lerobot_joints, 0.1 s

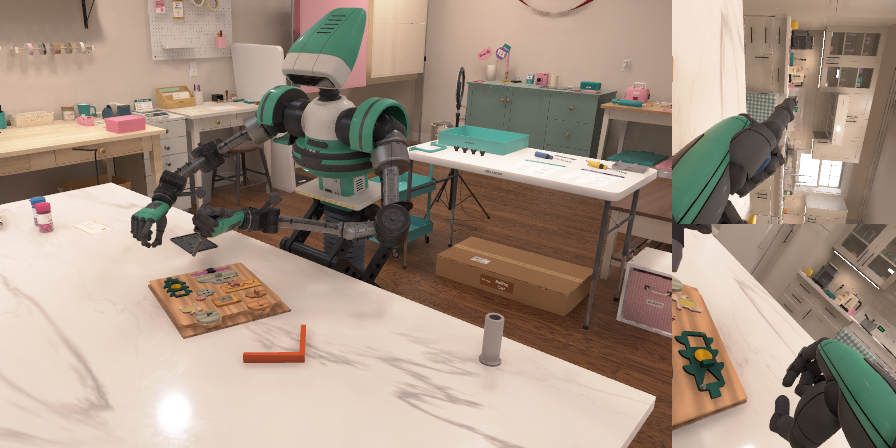R joints 54 43 -56 95 39 -39 25, 634 -120 95, 31 16 -94, 85 41 35, 3, tips 17 34 106, 18 60 108, 6 43 74, -10 40 66, -22 39 59. L joints 38 35 -56 106 121 40 47, 596 41 255, 56 -63 54, -83 -41 38, 0, tips 66 -95 79, 21 -39 76, 5 -38 75, -11 -33 70, -28 -42 73. Torso joints 229. Base. Camera 1405 1267 713, -70 -63 -34, -68 74 2
{"right_j1.pos": 54.1, "right_j2.pos": 43.2, "right_j3.pos": -55.5, "right_j4.pos": 94.9, "right_j5.pos": 38.9, "right_j6.pos": -38.9, "right_j7.pos": 25.1, "right_grip.pos": 3, "right_thumb_x.pos": 17.3, "right_thumb_y.pos": 33.7, "right_thumb_z.pos": 106.5, "right_index_x.pos": 18.0, "right_index_y.pos": 60.5, "right_index_z.pos": 107.9, "right_middle_x.pos": 6.3, "right_middle_y.pos": 43.3, "right_middle_z.pos": 74.2, "right_ring_x.pos": -9.8, "right_ring_y.pos": 39.9, "right_ring_z.pos": 66.0, "right_little_x.pos": -21.7, "right_little_y.pos": 38.9, "right_little_z.pos": 59.3, "left_j1.pos": 38.5, "left_j2.pos": 34.8, "left_j3.pos": -56.0, "left_j4.pos": 106.3, "left_j5.pos": 121.3, "left_j6.pos": 39.6, "left_j7.pos": 47.0, "left_grip.pos": 0, "left_thumb_x.pos": 65.9, "left_thumb_y.pos": -94.9, "left_thumb_z.pos": 79.4, "left_index_x.pos": 21.4, "left_index_y.pos": -39.1, "left_index_z.pos": 76.0, "left_middle_x.pos": 5.1, "left_middle_y.pos": -37.5, "left_middle_z.pos": 75.3, "left_ring_x.pos": -11.0, "left_ring_y.pos": -32.7, "left_ring_z.pos": 70.3, "left_little_x.pos": -28.4, "left_little_y.pos": -41.7, "left_little_z.pos": 73.4, "t1.pos": 229.1, "forward.pos": 0.0, "left.pos": 0.0, "turn_left.pos": 0.0}

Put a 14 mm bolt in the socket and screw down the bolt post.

{"right_j1.pos": 54.0, "right_j2.pos": 43.1, "right_j3.pos": -55.6, "right_j4.pos": 94.7, "right_j5.pos": 38.9, "right_j6.pos": -38.9, "right_j7.pos": 25.1, "right_grip.pos": 3, "right_thumb_x.pos": 17.4, "right_thumb_y.pos": 33.8, "right_thumb_z.pos": 106.5, "right_index_x.pos": 17.9, "right_index_y.pos": 60.6, "right_index_z.pos": 107.9, "right_middle_x.pos": 6.2, "right_middle_y.pos": 42.9, "right_middle_z.pos": 73.7, "right_ring_x.pos": -9.9, "right_ring_y.pos": 39.9, "right_ring_z.pos": 66.1, "right_little_x.pos": -21.5, "right_little_y.pos": 38.9, "right_little_z.pos": 59.3, "left_j1.pos": 32.8, "left_j2.pos": 39.0, "left_j3.pos": -52.1, "left_j4.pos": 111.1, "left_j5.pos": 116.3, "left_j6.pos": 39.4, "left_j7.pos": 63.4, "left_grip.pos": 0, "left_thumb_x.pos": 64.4, "left_thumb_y.pos": -95.2, "left_thumb_z.pos": 79.7, "left_index_x.pos": 21.4, "left_index_y.pos": -39.9, "left_index_z.pos": 70.8, "left_middle_x.pos": 5.5, "left_middle_y.pos": -39.4, "left_middle_z.pos": 68.7, "left_ring_x.pos": -11.2, "left_ring_y.pos": -34.9, "left_ring_z.pos": 65.5, "left_little_x.pos": -28.6, "left_little_y.pos": -41.8, "left_little_z.pos": 71.8, "t1.pos": 230.2, "forward.pos": 0.0, "left.pos": 0.0, "turn_left.pos": 0.0}
